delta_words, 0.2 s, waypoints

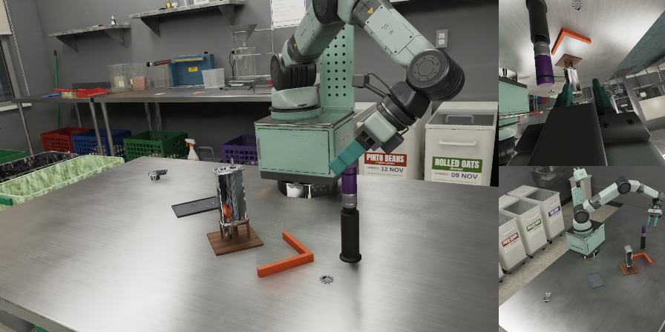R 155 240 745, -67 70 25, -43 -9 -90, 41. Camera 480, -3 29 96, 100 9 0

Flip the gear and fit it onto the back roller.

R left 4 down 45 near 10 tipaway 4 ccw 4 tipleft 7
